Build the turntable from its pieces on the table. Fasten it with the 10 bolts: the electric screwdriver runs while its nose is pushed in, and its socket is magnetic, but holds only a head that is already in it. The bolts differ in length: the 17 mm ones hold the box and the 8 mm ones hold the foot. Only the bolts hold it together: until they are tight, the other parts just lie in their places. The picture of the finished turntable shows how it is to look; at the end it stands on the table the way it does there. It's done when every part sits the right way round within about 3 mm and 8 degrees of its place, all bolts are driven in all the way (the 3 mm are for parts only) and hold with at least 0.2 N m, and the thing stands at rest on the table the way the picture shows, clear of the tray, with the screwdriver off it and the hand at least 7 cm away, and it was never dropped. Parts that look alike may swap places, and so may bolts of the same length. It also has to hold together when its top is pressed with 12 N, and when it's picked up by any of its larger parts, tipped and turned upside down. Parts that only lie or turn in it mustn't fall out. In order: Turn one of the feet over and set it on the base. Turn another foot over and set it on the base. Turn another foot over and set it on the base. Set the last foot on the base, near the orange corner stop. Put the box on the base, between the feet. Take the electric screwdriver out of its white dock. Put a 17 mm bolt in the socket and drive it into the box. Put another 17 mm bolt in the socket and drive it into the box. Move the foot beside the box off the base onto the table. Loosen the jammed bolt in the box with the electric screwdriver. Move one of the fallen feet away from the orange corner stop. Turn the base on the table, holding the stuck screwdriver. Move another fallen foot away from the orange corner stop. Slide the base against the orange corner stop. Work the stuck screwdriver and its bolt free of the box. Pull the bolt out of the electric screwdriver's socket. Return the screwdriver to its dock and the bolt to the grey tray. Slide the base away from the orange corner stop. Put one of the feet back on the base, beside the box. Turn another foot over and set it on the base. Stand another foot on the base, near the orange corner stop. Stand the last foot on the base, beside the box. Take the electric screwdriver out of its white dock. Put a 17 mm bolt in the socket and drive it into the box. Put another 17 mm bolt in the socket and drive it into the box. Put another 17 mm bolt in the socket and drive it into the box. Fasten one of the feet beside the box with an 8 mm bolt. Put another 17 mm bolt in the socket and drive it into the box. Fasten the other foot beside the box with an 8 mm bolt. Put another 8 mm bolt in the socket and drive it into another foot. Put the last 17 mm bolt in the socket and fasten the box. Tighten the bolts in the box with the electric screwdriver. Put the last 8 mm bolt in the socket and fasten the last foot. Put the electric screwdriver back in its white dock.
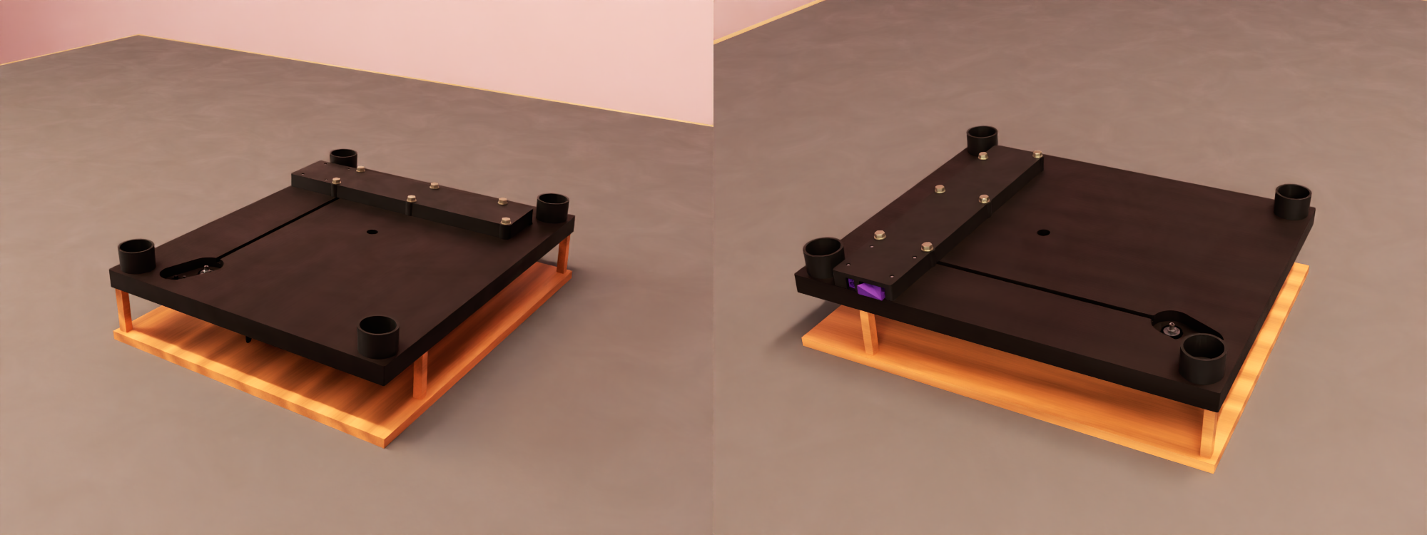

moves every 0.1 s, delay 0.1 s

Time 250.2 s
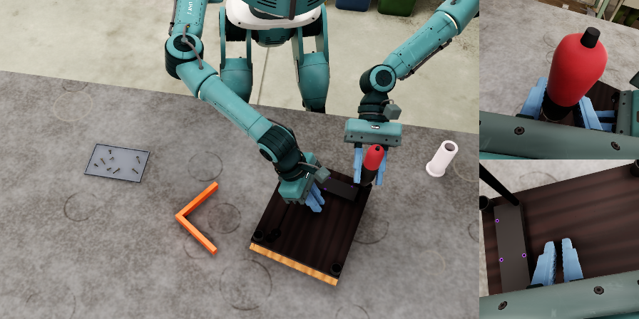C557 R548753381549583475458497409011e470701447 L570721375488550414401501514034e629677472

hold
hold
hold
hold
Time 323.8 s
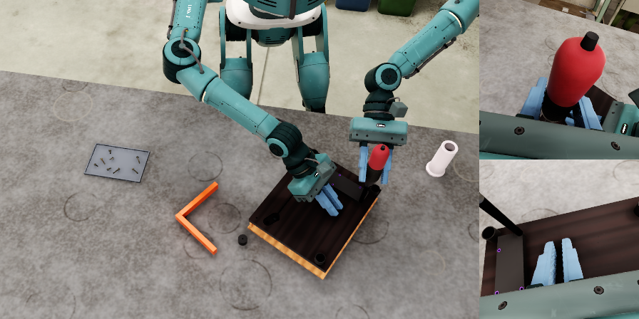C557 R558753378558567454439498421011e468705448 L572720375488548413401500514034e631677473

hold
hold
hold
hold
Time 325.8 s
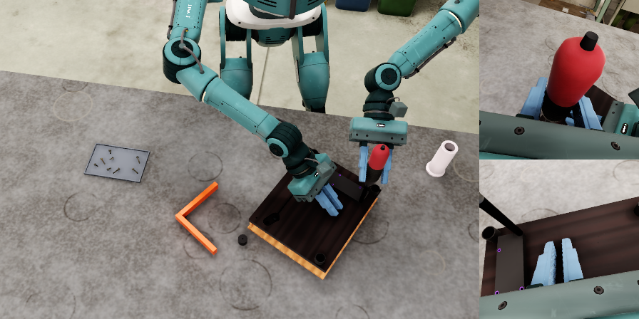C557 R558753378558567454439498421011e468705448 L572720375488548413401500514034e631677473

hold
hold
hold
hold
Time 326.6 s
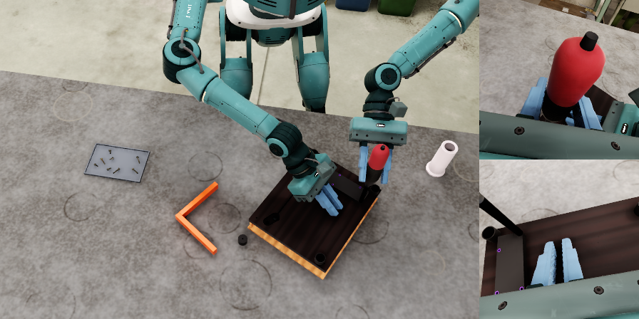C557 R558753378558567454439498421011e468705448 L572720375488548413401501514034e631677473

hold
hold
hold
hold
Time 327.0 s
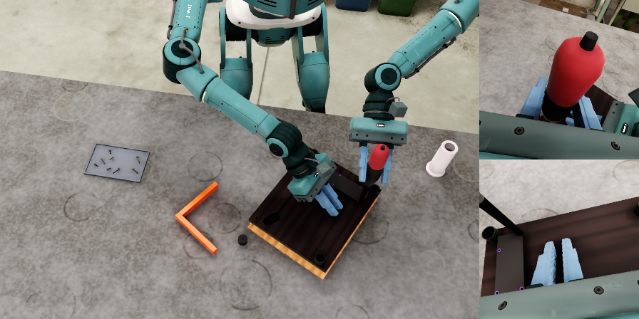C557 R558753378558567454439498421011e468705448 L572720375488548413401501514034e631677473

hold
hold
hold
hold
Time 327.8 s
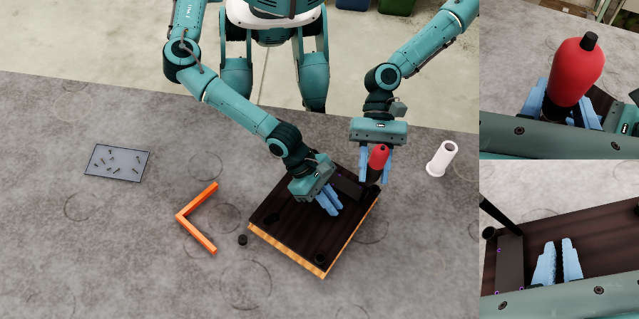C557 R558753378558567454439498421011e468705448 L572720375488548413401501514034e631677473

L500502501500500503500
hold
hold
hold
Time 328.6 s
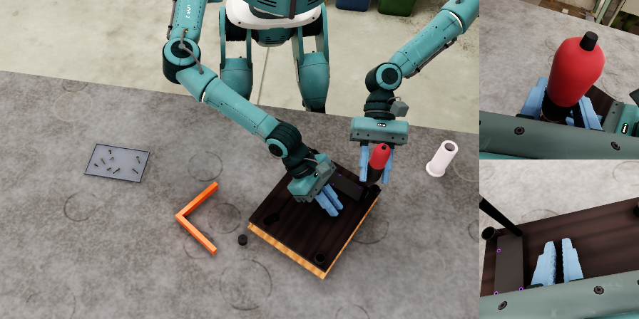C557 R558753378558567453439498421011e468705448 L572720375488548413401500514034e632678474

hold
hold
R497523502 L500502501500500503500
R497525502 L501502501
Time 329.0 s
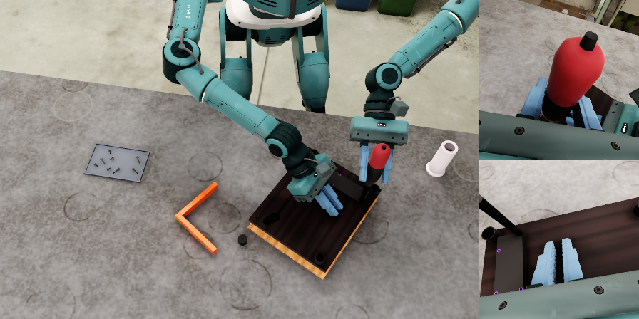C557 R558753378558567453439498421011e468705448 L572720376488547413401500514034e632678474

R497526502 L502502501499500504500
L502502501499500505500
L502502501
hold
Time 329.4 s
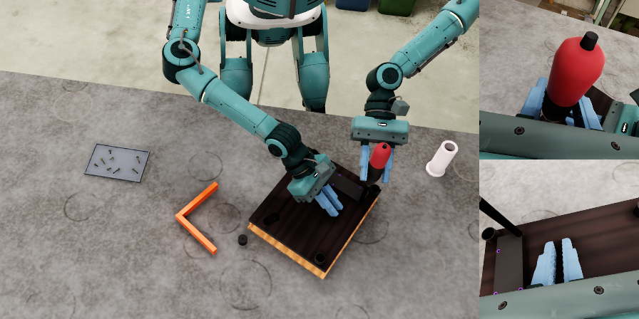C557 R558753378559566453439498421011e468705448 L573719376487547412401498514034e633679474

hold
hold
hold
hold
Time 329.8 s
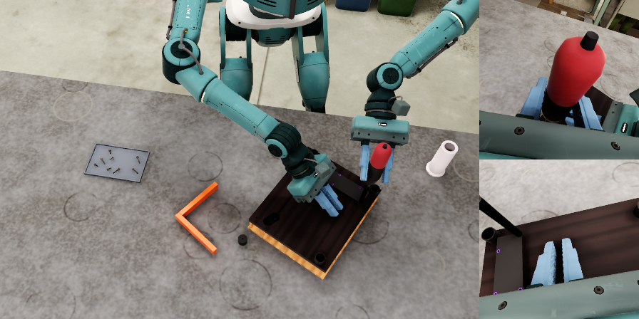C557 R558753378559566453439498421011e468705448 L573719376487546412401498514034e633679474

hold
hold
hold
hold
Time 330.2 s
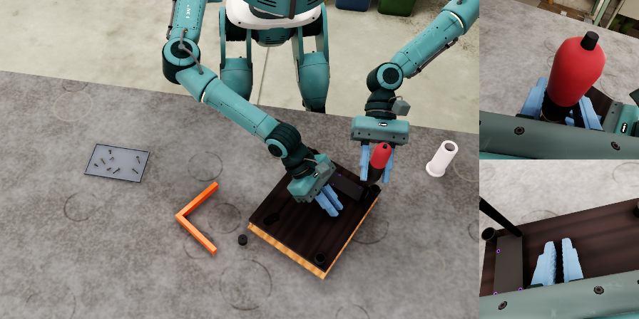C557 R558753378559566453439498421011e468705448 L573719376486546412401498514034e633679474

R497528502 L502502502500500504500
R497529502 L503501502
L503501502499500505500
L504501502
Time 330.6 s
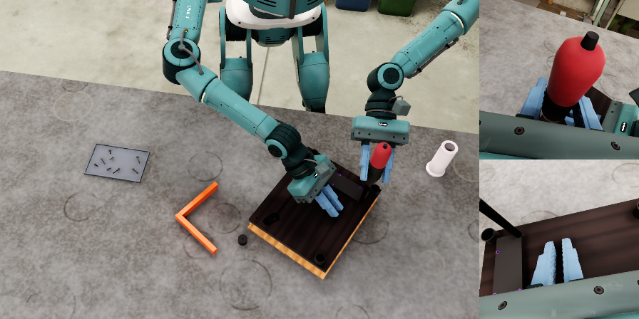C557 R558753378559566453439498421011e468705448 L573719376486546412401498514034e633679474

L504501502
hold
hold
hold
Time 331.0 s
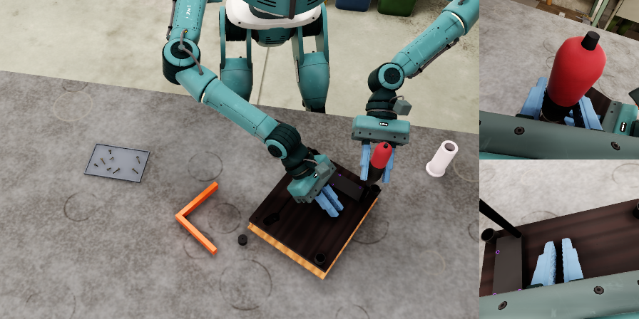C557 R558753377559565453439498421011e468705448 L573719376485545412401497515035e634680475

hold
hold
hold
hold
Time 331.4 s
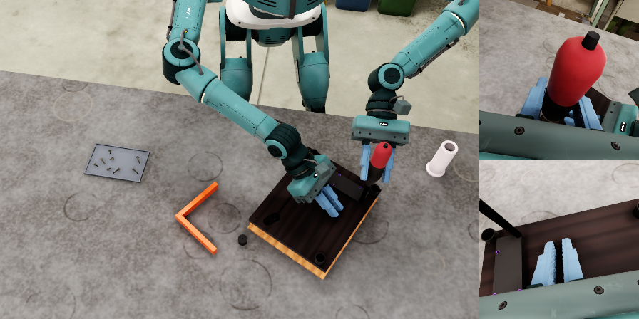C557 R558753377559565453439498421011e468705448 L573719376485545412401497515035e634680475

hold
L504501502500499504500
L505502502500499505500
L506502502
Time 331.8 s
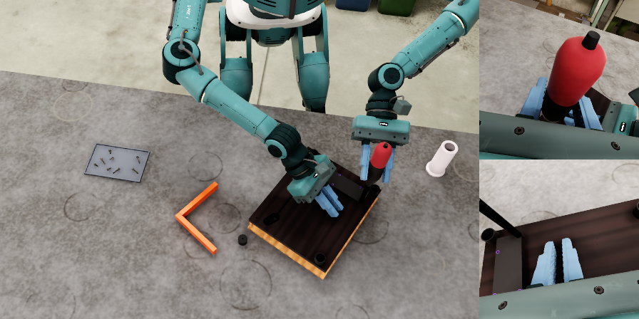C557 R558753377559565453439498421011e468705448 L573719376485545412401496515035e634680475

L506502503500500506500e508502505
L507502503
L507502503500499505500
hold
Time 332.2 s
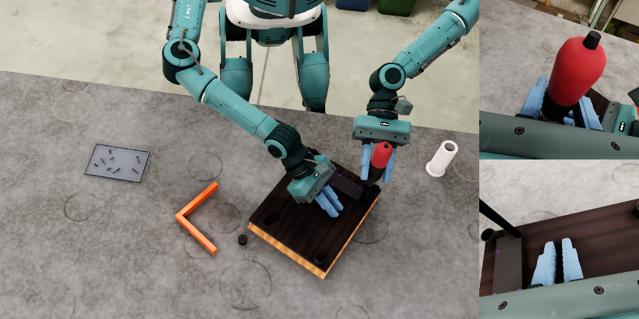C557 R558753377559565453439498421011e468705448 L573719376484544412401495516035e635680475

L506502502
hold
hold
hold
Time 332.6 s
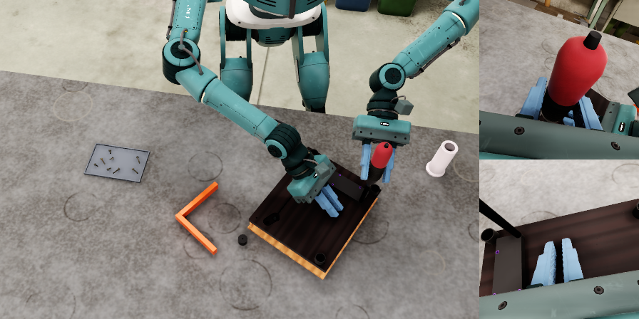C557 R558753377559565453439498421011e468705448 L573719376484544412401495515035e635680475

hold
hold
hold
hold
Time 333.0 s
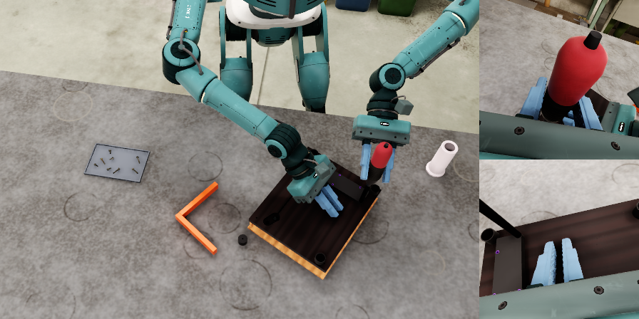C557 R558753377559565453439498421011e468705448 L573719376484543411401494516035e635680475

L507502503500499504500
L508502503500499505500
hold
hold
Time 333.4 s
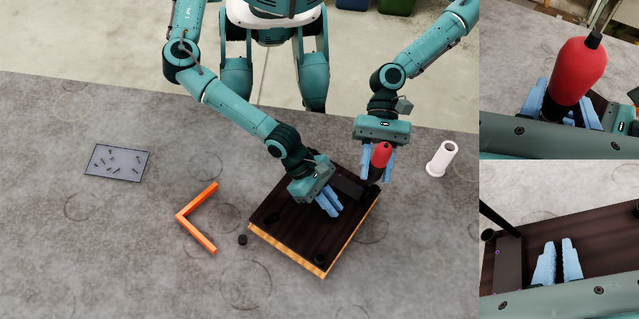C557 R558753377559565453439498421011e468705448 L573719376483543411401494516035e635680475

L508502503
hold
hold
hold
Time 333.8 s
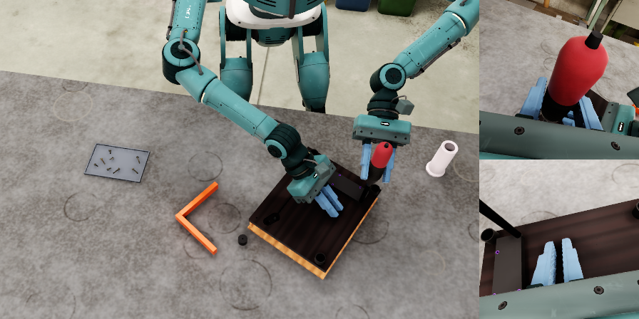C557 R558753377559565453439498421011e468705448 L573719376483543411401493516035e636681475

hold
hold
hold
hold
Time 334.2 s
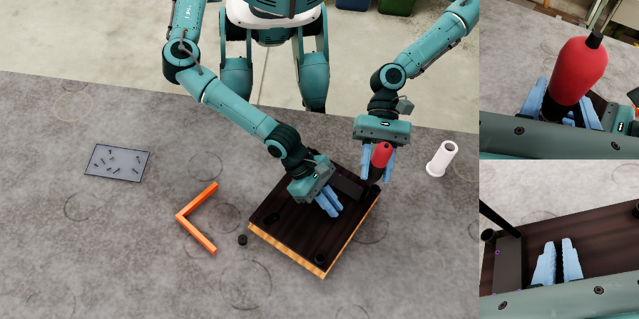C557 R558753377559565453439498421011e468705448 L573719376483543411402493516035e636681475

hold
L508502503500499504500
L508502504
L509502504500498505500
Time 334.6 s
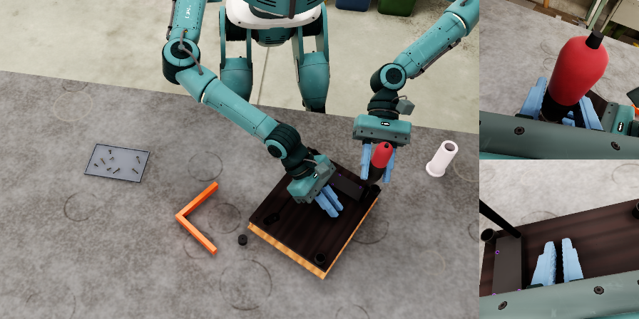C557 R558753377559565453439498421011e468705448 L573719376482542411402493516035e636681475

hold
L509502504
hold
hold
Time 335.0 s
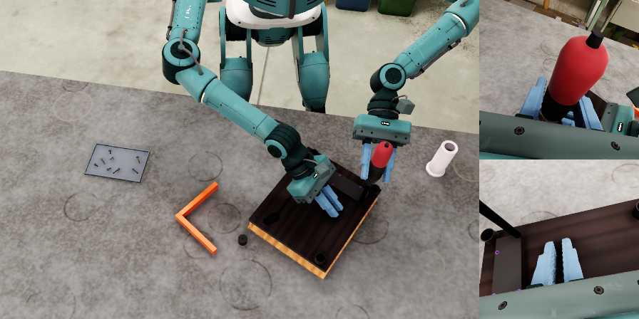C557 R558753377559565452439498421011e468705448 L573719376483542411402492515035e636681475

hold
hold
hold
hold
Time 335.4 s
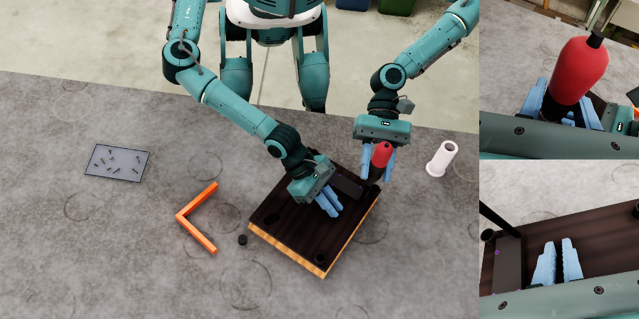C557 R558753377559565452439498421011e468705448 L573719376482541411402492516036e636682476

hold
hold
hold
hold
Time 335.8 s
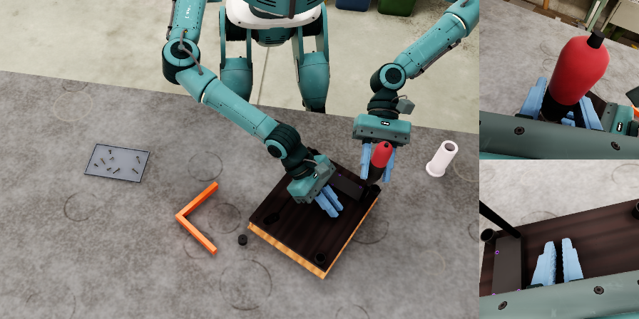C557 R558753377559565453439498421011e468705448 L573719376482541411402492516036e636682476

hold
hold
hold
hold
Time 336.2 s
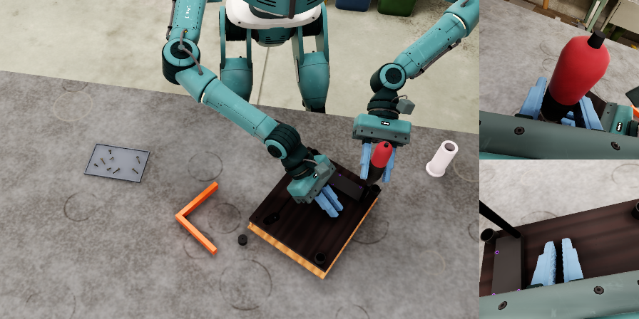C557 R558753377559565452439498421011e468705448 L573719376482541411402491516036e636682476

hold
hold
hold
hold
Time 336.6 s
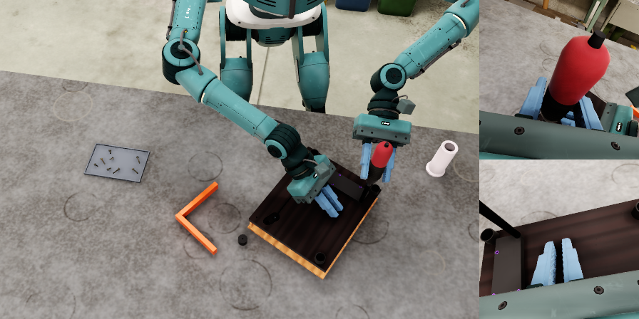C557 R558753377559565452439498421011e468705448 L573719376482541411402491516036e636682476

hold
hold
hold
hold
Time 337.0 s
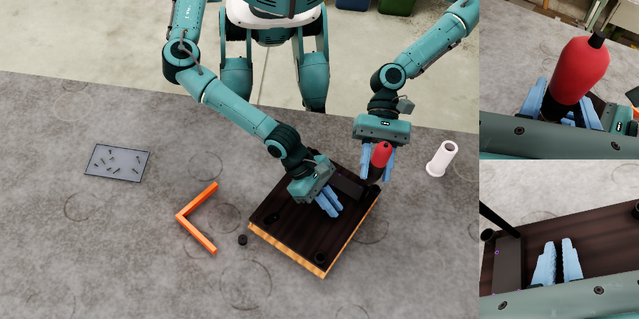C557 R558753377559565453439498421011e468705448 L573719376482541411402491516036e636682476

hold
hold
hold
hold
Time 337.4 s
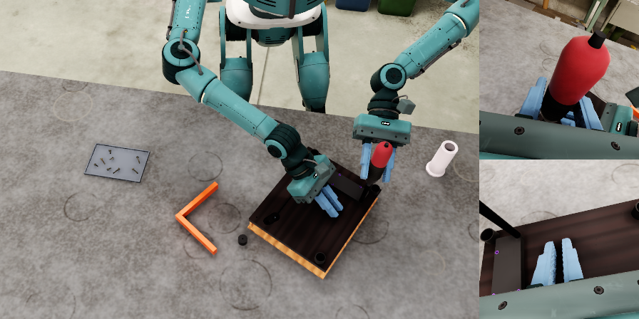C557 R558753377559565452439498421011e468705448 L573719376482541411402491516036e636682476

hold
hold
hold
hold
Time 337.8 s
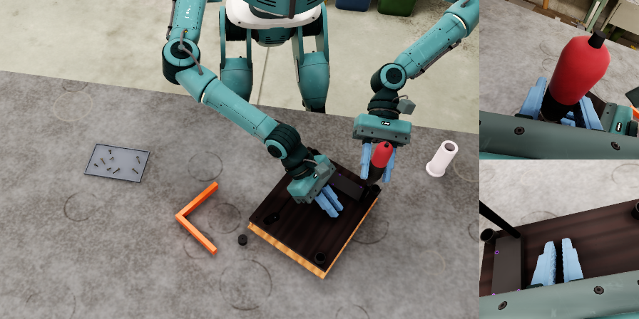C557 R558753377559565453439498421011e468705448 L573719376482541411402491516036e636682476

hold
hold
hold
hold
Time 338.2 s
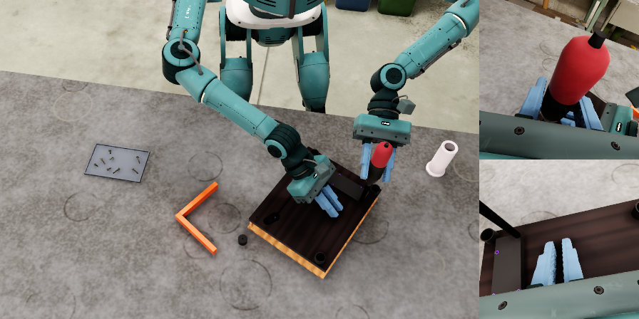C557 R558753377559565452439498421011e468705448 L573719376482541411402491516036e636682476

hold
hold
hold
hold
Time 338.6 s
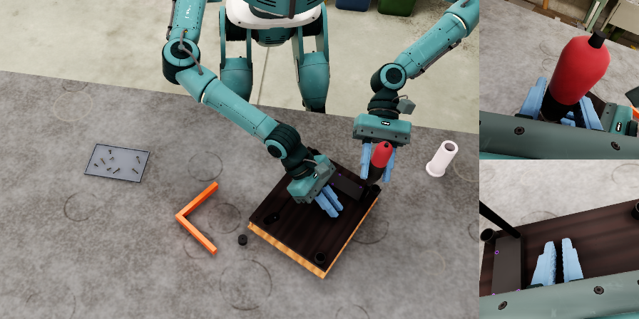C557 R558753377559565453439498421011e468705448 L573719376482541411402491516036e637682476

hold
hold
hold
hold
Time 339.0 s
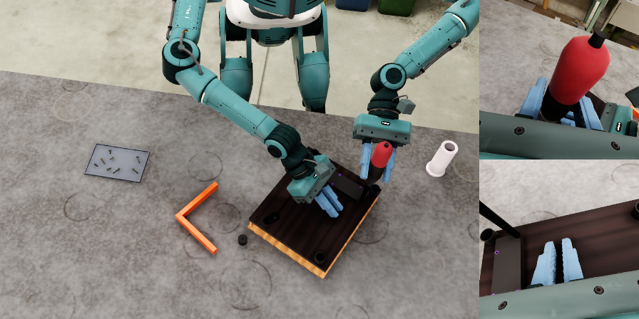C557 R558753377559565452439498421011e468705448 L573719376482541411402491516036e637682476

hold
hold
hold
hold
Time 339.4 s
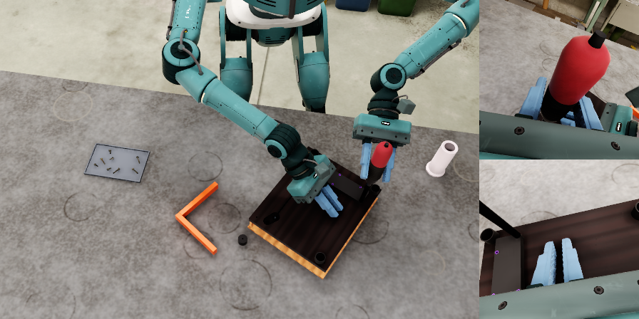C557 R558753377559565452439498421011e468705448 L573719376482541411402491516036e637682476

hold
hold
hold
hold
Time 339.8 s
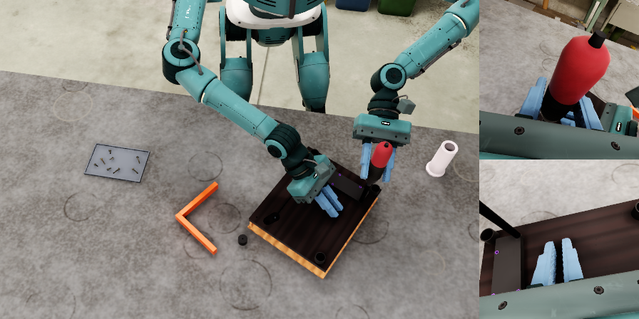C557 R558753377559565453439498421011e468705448 L573719376482541411402491516036e637682476

hold
hold
hold
hold
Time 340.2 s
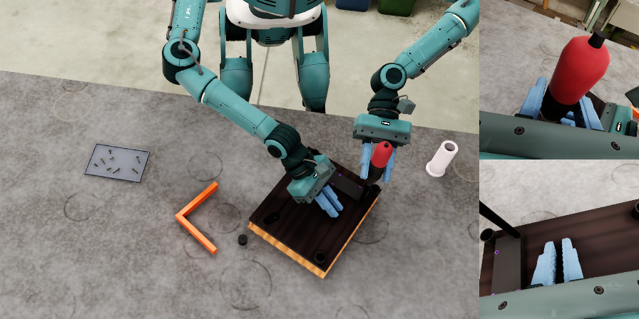C557 R558753377559565452439498421011e468705448 L573719377482541411402491516036e637682476

hold
hold
hold
hold
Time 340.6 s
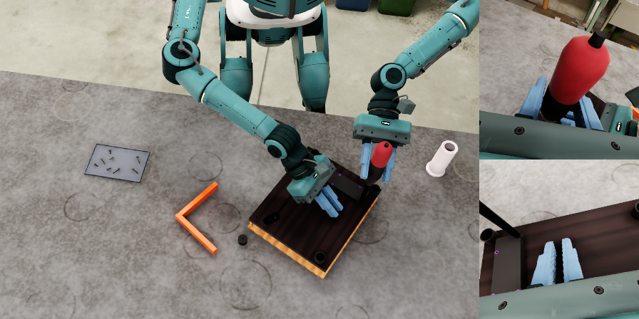C557 R558753377559565453439498421011e468705448 L573719376482541411402491516036e636682476

hold
hold
hold
hold
